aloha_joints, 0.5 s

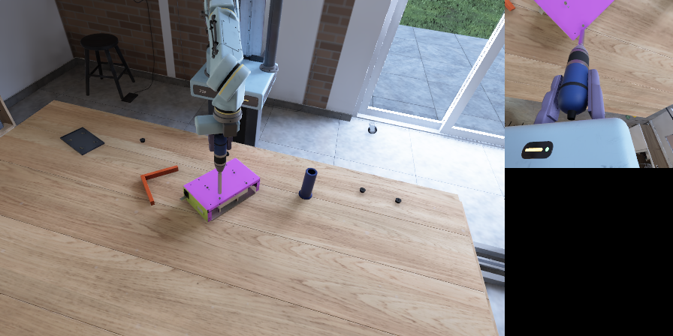R joints -17 56 7 47 -34 93 -34, 703 229 288, 0 -1 -100, -49 87 -1, 34. Torso joints 568. Base. Camera 1325 427 825, -71 -14 -69, -26 96 7
[-0.299, 0.981, 0.121, 0.815, -0.590, 1.617, -0.602, 0.47, 0.568, 0.000, 0.000, 0.000]

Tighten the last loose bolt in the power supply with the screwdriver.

[-0.297, 0.969, 0.125, 0.862, -0.577, 1.571, -0.577, 0.00, 0.569, 0.000, 0.000, 0.000]
